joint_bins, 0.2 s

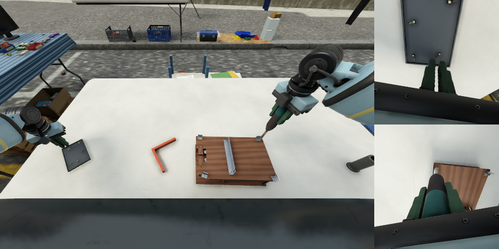R joints 88 56 -60 103 -100 105 -65, 484 -335 238, 0 -2 -100, -95 -30 0, 33. L joints 75 63 -70 58 84 -72 25, 481 598 41, 0 -1 -100, -53 85 -1, 7. Torso joints 461. Base. Camera 155 0 611, 62 0 -78, 0 -100 0

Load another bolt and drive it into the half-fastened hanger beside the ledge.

128 128 128 128 128 128 128 0 128 128 128 128 128 128 128 20 128 128 128 128
